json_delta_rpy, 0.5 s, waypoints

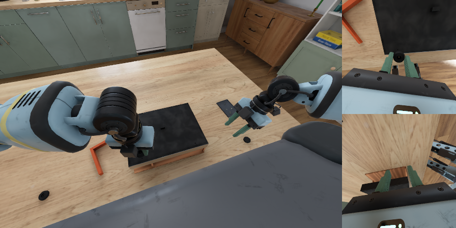R 345 -342 115, 0 42 -91, -100 0 0, 46. L 349 27 162, 0 0 -100, -34 -94 0, 30. Base. Head -18 53. Camera 180 -23 555, 57 -19 -80, -32 -95 0

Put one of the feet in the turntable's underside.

{"right": {"position": {"x": -30.9, "y": -99.3, "z": -38.0}, "rotation": {"roll": -22.1, "pitch": 0.2, "yaw": 0.4}}, "left": {"rotation": {"roll": -0.1, "pitch": 0.0, "yaw": 0.0}, "grip": 0.25}, "base": {"forward": -0.1, "left": -0.4, "turn_left": 0.0}, "head": {"pan": 0.2, "tilt": 0.0}}
